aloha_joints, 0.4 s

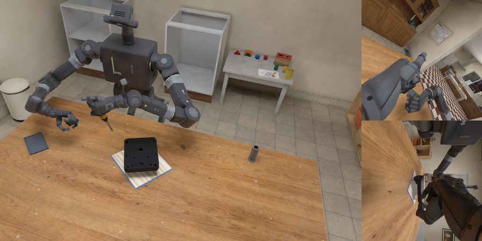R joints 38 46 -32 96 116 -78 -125, 445 -144 132, 42 64 -64, -75 65 15, 3, tips 18 34 106, 18 61 108, 6 43 74, -10 41 66, -21 39 59. L joints 56 41 -47 122 60 -34 101, 450 -23 361, -12 -99 -8, -99 11 6, 0, tips 66 -95 79, 21 -34 65, 6 -30 59, -11 -27 54, -29 -43 71. Torso joints 265. Base. Camera 1317 625 1126, -75 -17 -65, -27 96 7
[0.976, 0.707, -0.816, 2.130, 1.055, -0.592, 1.763, 0.00, 0.066, -0.095, 0.079, 0.021, -0.034, 0.065, 0.006, -0.030, 0.059, -0.011, -0.027, 0.054, -0.029, -0.043, 0.071, 0.662, 0.802, -0.563, 1.682, 2.023, -1.358, -2.186, 0.04, 0.018, 0.034, 0.106, 0.018, 0.061, 0.108, 0.006, 0.043, 0.074, -0.010, 0.041, 0.066, -0.021, 0.039, 0.059, 0.265, 0.000, 0.000, 0.000]

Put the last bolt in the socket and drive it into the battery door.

[0.806, 0.889, -0.613, 1.964, 1.917, -0.578, 0.919, 0.01, 0.064, -0.096, 0.079, 0.021, -0.035, 0.062, 0.005, -0.033, 0.058, -0.011, -0.028, 0.051, -0.029, -0.043, 0.070, 0.869, 0.750, -0.741, 1.631, 1.824, -1.372, -1.667, 0.04, 0.017, 0.034, 0.106, 0.018, 0.061, 0.108, 0.006, 0.043, 0.074, -0.010, 0.041, 0.066, -0.021, 0.039, 0.060, 0.265, 0.000, 0.000, 0.000]
